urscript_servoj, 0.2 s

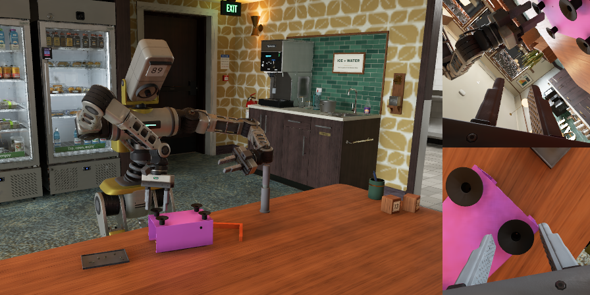R joints 118 9 -129 119 -89 59 146, 351 -66 897, 18 -16 -97, -68 -73 -1, 56. L joints 53 77 -68 103 -12 62 118, 392 197 1030, 3 -99 -11, 79 9 -61, 31. Torso joints 409. Base. Camera 1692 -629 1411, -83 52 -20, 53 85 2
servoj([2.0515, 0.1509, -2.2575, 2.0812, -1.5506, 1.0255, 2.5445]) # right
rq_move(125) # right
servoj([0.9318, 1.3394, -1.1937, 1.7956, -0.2058, 1.0787, 2.0519]) # left
rq_move(183) # left
set_torso([0.409])
set_base([0.000, 0.000, 0.0000])

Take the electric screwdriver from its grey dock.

servoj([2.0675, 0.1538, -2.2529, 2.0835, -1.5330, 1.0270, 2.5335]) # right
servoj([0.9345, 1.5161, -1.1934, 1.9310, -0.2904, 1.1018, 2.0756]) # left
rq_move(174) # left
set_torso([0.408])
